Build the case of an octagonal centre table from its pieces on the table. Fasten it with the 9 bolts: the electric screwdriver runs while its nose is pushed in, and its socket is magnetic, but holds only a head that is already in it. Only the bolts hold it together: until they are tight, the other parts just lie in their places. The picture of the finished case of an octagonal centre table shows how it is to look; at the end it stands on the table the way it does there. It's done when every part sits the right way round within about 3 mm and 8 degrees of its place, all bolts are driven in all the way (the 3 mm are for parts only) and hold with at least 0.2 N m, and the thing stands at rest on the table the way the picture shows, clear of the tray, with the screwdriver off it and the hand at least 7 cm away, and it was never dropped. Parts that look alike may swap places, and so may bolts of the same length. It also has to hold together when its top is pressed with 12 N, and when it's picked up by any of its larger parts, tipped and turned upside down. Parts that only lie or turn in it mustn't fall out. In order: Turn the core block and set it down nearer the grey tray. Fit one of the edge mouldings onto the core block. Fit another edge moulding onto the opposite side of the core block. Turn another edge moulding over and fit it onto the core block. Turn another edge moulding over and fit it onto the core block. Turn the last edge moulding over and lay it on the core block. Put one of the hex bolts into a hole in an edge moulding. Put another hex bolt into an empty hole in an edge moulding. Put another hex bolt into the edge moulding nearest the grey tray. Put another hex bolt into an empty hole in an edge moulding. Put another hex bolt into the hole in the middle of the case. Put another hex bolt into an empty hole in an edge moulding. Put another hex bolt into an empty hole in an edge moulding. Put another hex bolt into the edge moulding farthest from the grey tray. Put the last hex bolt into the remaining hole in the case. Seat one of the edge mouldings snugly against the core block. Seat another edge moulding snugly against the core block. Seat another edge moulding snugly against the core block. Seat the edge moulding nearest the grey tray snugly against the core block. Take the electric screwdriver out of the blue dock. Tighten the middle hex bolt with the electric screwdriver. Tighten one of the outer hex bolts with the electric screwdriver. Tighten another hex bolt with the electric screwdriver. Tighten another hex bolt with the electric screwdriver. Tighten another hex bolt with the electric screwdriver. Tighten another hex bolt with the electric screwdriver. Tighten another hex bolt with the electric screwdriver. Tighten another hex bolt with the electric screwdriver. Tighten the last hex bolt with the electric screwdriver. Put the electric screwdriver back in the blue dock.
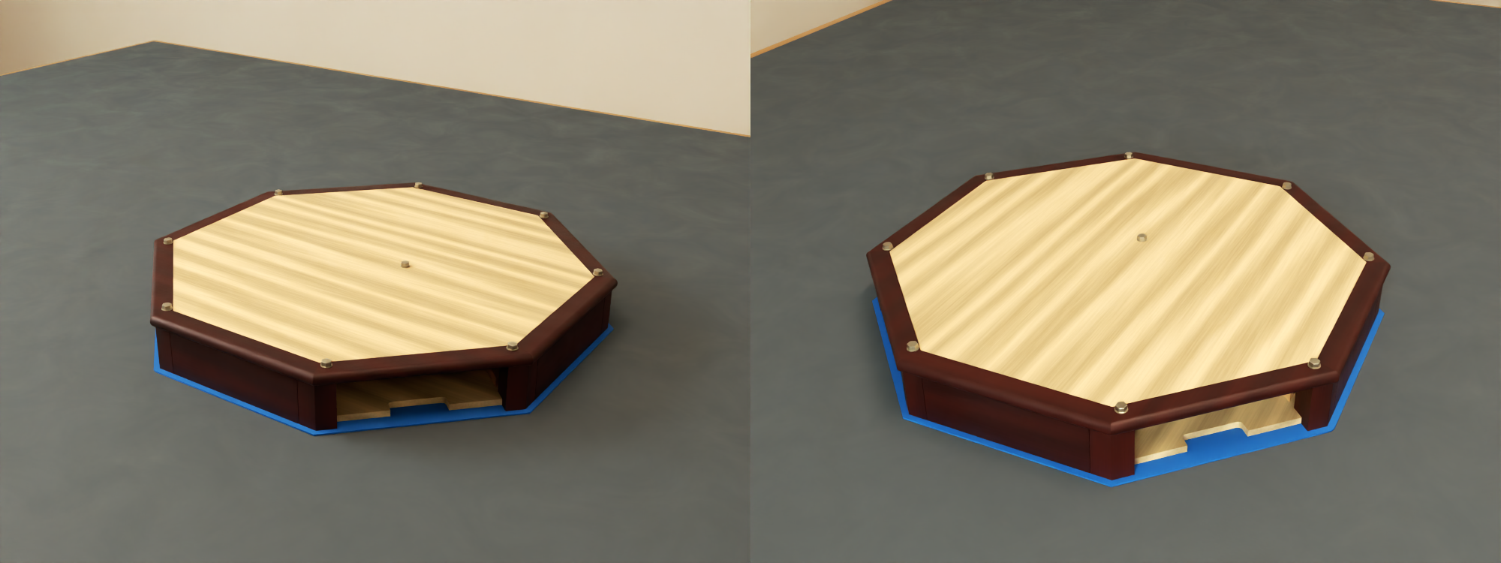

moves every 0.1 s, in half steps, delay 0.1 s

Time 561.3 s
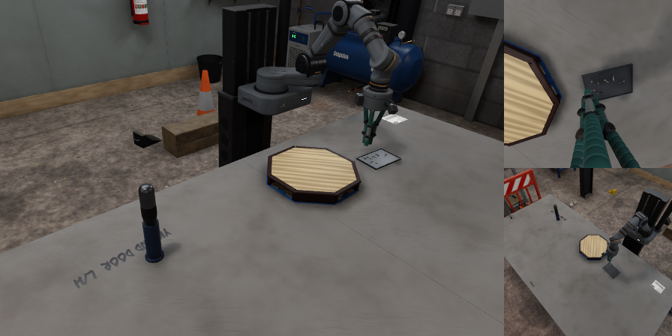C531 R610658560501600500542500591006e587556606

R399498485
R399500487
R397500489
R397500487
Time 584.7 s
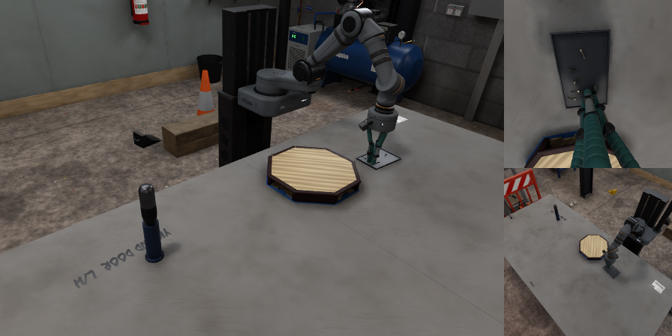C531 R620676557500600500596500472005e593562591

hold
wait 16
R500496500500504502500
R498486500500512500500
R498488498500518500500
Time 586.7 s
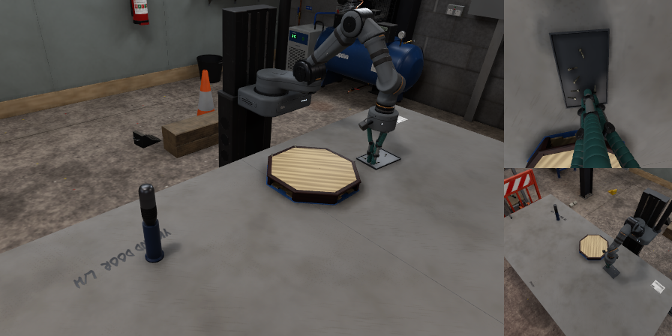C531 R620675557499600500595501470005e593562591

R494500498500522500500
R496510496500516500500
R498510498
R498506500
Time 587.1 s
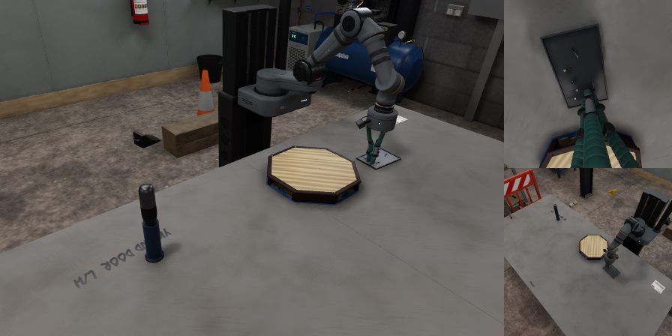C531 R619676557500600500591500458005e592561591

R500504500500500500514
hold
hold
R500504500500500500495
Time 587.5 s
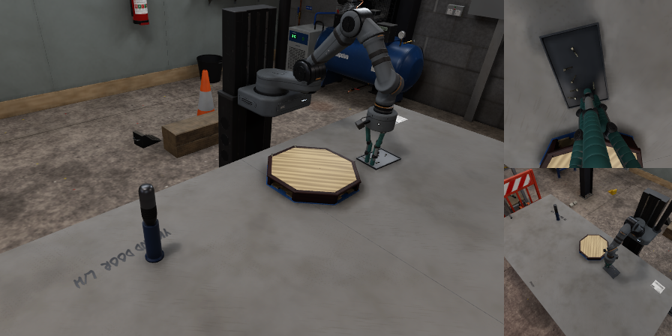C531 R619676557500600500591500458017e592561590

R500506498
hold
R498504498
R498502498
